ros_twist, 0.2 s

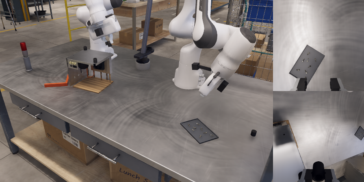R 361 24 1036, 1 40 -92, 1 92 40, 19. L 393 586 933, 0 -40 -92, -100 0 0, 38. Camera 1266 853 1408, -71 -51 -48, -58 81 0

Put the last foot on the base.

right_twist: {linear: {x: -0.076, y: -0.073, z: -0.027}, angular: {x: -0.68, y: -0.05, z: 0.02}}
right_gripper: {position: 0.000}
left_twist: {linear: {x: -0.063, y: 0.201, z: -0.085}, angular: {x: 0.63, y: -0.02, z: 0.00}}
left_gripper: {position: 0.038}
